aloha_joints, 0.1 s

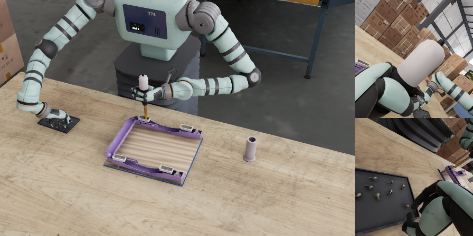R joints 53 39 -44 62 132 -117 -66, 478 -217 16, -4 -3 -100, -64 77 0, 2, tips 15 29 91, 15 50 92, 5 36 62. L joints 2 46 -37 132 28 -7 98, 337 49 184, 0 -100 1, -100 0 4, 0, tips 13 -31 102, 17 -37 103, 3 -36 101. Torso joints 240. Base. Camera 1477 688 1132, -71 -28 -64, -37 93 1
[0.035, 0.804, -0.641, 2.311, 0.497, -0.120, 1.716, 0.00, 0.013, -0.031, 0.102, 0.017, -0.037, 0.103, 0.003, -0.036, 0.101, 0.922, 0.677, -0.776, 1.082, 2.312, -2.034, -1.156, 0.02, 0.015, 0.029, 0.091, 0.015, 0.050, 0.092, 0.005, 0.036, 0.062, 0.240, 0.000, 0.000, 0.000]

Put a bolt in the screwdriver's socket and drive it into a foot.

[0.035, 0.803, -0.643, 2.306, 0.495, -0.108, 1.713, 0.00, 0.020, -0.047, 0.096, 0.014, -0.015, 0.088, 0.004, -0.035, 0.101, 0.920, 0.677, -0.783, 1.094, 2.317, -2.049, -1.163, 0.02, 0.015, 0.029, 0.091, 0.015, 0.050, 0.092, 0.005, 0.036, 0.062, 0.240, 0.000, 0.000, 0.000]
